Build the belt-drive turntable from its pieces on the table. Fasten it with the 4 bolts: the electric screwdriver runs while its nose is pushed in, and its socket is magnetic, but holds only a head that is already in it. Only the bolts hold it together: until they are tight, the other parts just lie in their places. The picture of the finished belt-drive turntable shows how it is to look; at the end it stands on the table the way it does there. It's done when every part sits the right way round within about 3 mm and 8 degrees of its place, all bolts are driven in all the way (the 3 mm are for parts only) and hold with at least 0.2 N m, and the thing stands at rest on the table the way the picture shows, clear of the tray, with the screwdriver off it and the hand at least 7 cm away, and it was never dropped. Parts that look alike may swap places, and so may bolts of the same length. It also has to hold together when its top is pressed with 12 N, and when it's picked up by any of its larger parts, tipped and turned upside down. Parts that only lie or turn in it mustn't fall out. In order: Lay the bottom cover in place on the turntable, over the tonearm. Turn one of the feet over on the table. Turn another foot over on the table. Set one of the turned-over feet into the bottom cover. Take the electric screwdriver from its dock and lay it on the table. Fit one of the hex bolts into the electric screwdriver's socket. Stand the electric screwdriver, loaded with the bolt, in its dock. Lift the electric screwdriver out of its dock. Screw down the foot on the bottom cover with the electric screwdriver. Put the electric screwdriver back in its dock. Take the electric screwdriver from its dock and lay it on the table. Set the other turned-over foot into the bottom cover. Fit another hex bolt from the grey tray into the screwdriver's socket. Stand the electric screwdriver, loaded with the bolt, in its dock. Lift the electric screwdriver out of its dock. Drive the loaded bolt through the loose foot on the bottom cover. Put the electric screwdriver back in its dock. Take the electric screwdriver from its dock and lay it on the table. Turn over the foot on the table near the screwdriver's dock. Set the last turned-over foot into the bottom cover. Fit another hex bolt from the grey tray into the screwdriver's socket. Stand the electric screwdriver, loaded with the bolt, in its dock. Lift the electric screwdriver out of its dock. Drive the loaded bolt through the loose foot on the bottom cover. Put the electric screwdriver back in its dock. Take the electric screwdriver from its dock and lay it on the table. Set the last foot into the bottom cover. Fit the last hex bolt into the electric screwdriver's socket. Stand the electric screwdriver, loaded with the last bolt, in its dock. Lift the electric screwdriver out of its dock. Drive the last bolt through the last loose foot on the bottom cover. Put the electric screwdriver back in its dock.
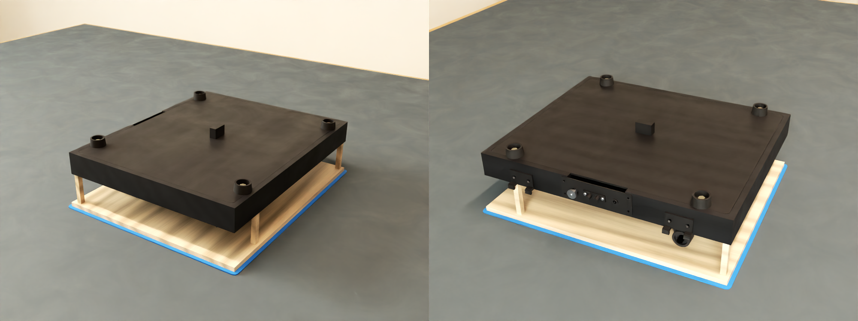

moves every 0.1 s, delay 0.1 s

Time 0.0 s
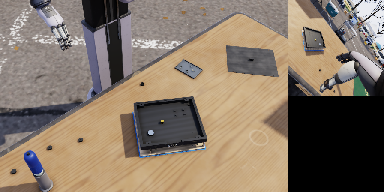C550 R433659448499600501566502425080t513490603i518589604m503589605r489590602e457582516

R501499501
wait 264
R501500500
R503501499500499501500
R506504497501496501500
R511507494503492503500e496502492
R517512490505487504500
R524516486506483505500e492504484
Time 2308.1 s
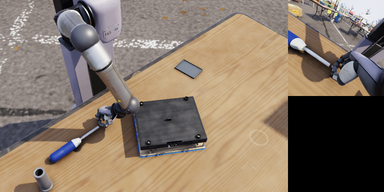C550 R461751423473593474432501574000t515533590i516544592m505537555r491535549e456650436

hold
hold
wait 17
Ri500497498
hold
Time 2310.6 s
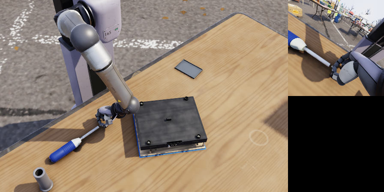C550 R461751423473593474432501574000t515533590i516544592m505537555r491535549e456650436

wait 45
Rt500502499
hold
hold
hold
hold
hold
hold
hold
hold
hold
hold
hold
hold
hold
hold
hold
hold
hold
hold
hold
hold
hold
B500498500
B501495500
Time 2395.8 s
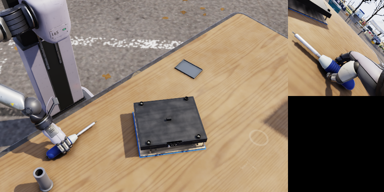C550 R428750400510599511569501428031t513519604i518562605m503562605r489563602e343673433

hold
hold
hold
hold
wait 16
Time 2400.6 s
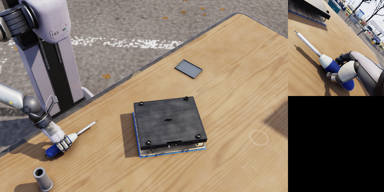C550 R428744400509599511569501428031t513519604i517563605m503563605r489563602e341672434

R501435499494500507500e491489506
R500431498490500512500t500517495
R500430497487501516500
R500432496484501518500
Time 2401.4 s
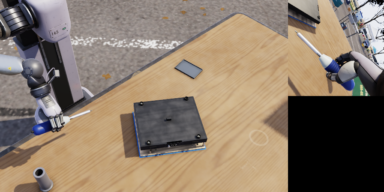C550 R427707396480597484568502426031t513519604i517563605m503563605r490562602e345658434

R500463491482502521500
R500469489482501521500
R499473488482501521500t499516496
R499476487482501521500
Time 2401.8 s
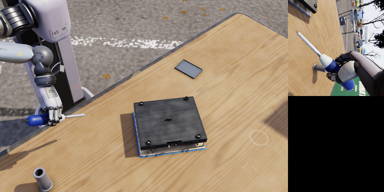C550 R426696393459585468566503425031t513519604i517563605m503563605r490563602e353649435

R498478487482501521500e525484502
R498479487482501520500
R498479486482501520500
R497480484482501520500
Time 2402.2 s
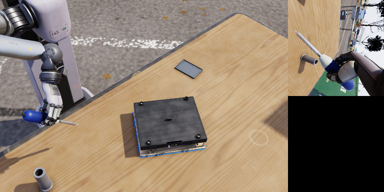C550 R425690388443568454565503424031t513519604i517563605m503563605r490563602e360644435

R496482480482501521500
R493486474482501520500
R491490468483501520500
R489494463484501518500e516503496
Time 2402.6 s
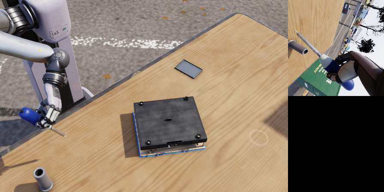C550 R423685380430544444563502422031t513519604i517563605m503563605r490563602e367641436

R489497461485501517500
R490500463487501514500
R492501466489500513500
R493501472491500510500
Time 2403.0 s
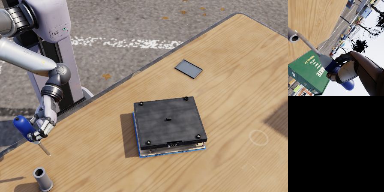C550 R420684368424524440562501421031t513519604i517563605m503563605r490563602e372643435

R495501478493500508500
R496500486t498517496
R498499493497500503500
R499498498t498517495
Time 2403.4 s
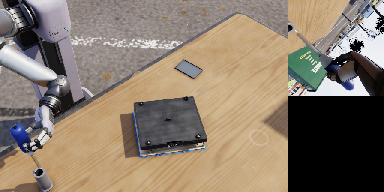C550 R418685362422515439562500421031t513519604i517563605m503563605r490563602e374645434

Rm501495499
hold
hold
Ri500490499
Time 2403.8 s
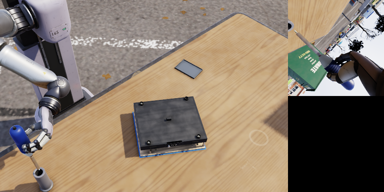C550 R418685361422514439562500422031t513520604i517563605m504563605r490563602e375645434

hold
hold
hold
Ri499489498
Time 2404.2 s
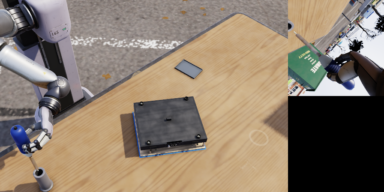C550 R418685361422514439562500422031t513520604i518563606m504563605r490563602e375645434

hold
hold
hold
hold
hold
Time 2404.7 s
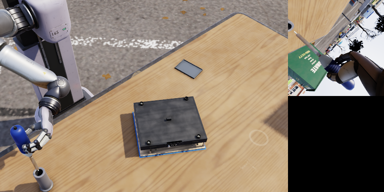C550 R418685361422515439562500422031t513520604i517563606m504563605r490563602e375645434

hold
hold
hold
hold
Ri500489498
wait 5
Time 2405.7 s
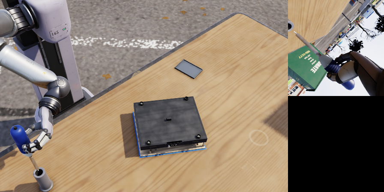C550 R418685361422515439562500422031t513520604i518563606m504563605r490563602e375645434

hold
hold
hold
hold
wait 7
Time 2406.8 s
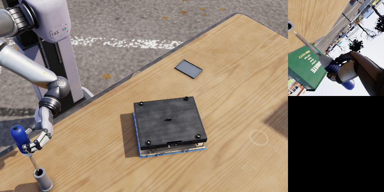C550 R418685361422515439562500422031t513520604i518563606m504563605r490563602e375645434

hold
Rm499495499
hold
hold
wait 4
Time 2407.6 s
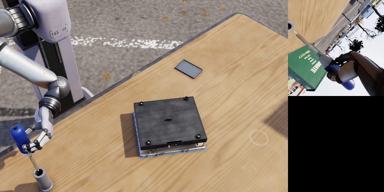C550 R418685361422515439562500422031t513520604i518563606m503563605r490563602e375645434

hold
hold
hold
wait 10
Rt497516496
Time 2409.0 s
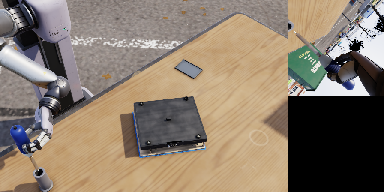C550 R418685361422515439562500422031t513520604i518563606m503563605r490563602e375645434

hold
hold
Rt498517495i500490498m501495498
Rt499517495
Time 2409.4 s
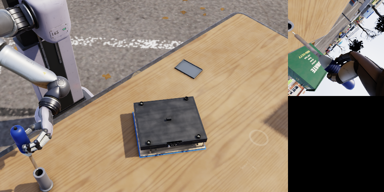C550 R418685361422515439562500422031t512519604i518562606m503563605r490563602e375645434

hold
hold
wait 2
Rt500517495
hold
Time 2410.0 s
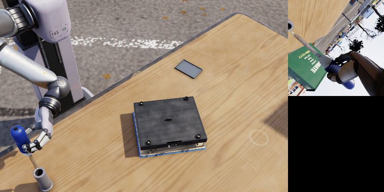C550 R418685361422515439562500422031t512519604i518562606m504563605r490563602e375645434

hold
hold
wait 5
Rt500517495
Rm500496499
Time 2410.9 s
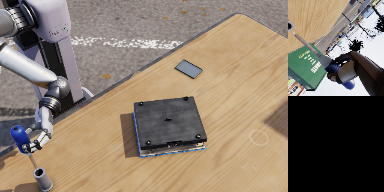C550 R418685361422515439562500422031t512519604i518562606m504563605r490563602e375645434

hold
hold
Rm500495499
hold
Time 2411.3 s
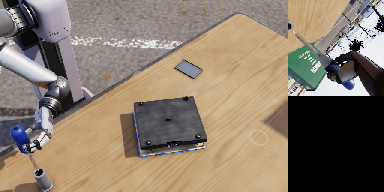C550 R418685361422515439562500422031t513520604i518563606m504563605r490563602e375645434

hold
hold
hold
hold
hold
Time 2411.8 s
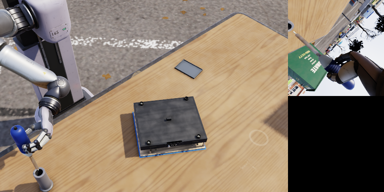C550 R418685361422515439562500422030t513520604i518563606m504563605r490563602e375645434

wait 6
Rt500517496
hold
hold
hold
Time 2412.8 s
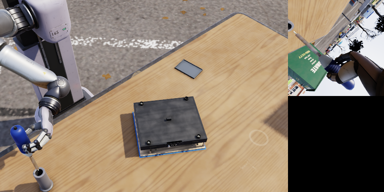C550 R418685361422515439562500422031t513519604i518563606m504563605r490563602e375645434

hold
hold
R500500502
R500507502
R500516502499501500500
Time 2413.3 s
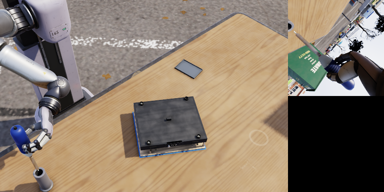C550 R418685361422515439562500422031t513519604i518563606m504563605r490563602e375645434

R500528502e507514493
R500538502
R499547502
R499550502
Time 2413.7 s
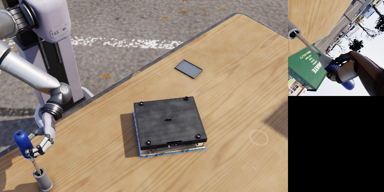C550 R418696361422514439561500421031t513519604i518563606m504563605r490563602e378649431

R499547502t499517495
R499541502e511522493
R500532502
R500524502
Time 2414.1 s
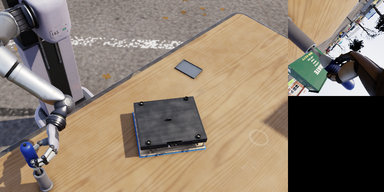C550 R418710361422514439561500421030t513520604i518563606m504563605r490563602e382656429

hold
hold
hold
hold
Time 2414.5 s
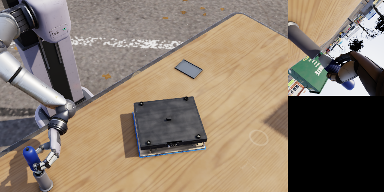C550 R418713361422514439561500421030t513520604i518563606m504563605r490563602e383658429

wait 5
Rr501498500
hold
hold
hold
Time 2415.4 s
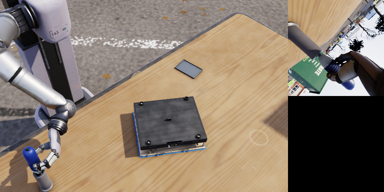C550 R418714361422514439561500421030t513520604i518563606m504563605r490563603e383658429

hold
hold
hold
hold
hold
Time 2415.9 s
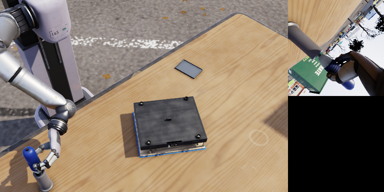C550 R418713361422514439561500421030t513520604i518563606m504563605r491563603e383658429

hold
hold
hold
hold
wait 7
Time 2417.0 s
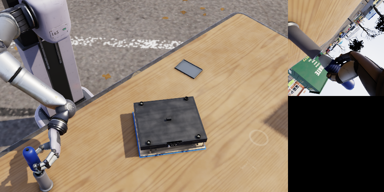C550 R418713361422514439561500421030t513520604i518563606m504563605r491563603e383658429

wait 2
Rr499497499
hold
Rm500496499
Rr500498500
hold
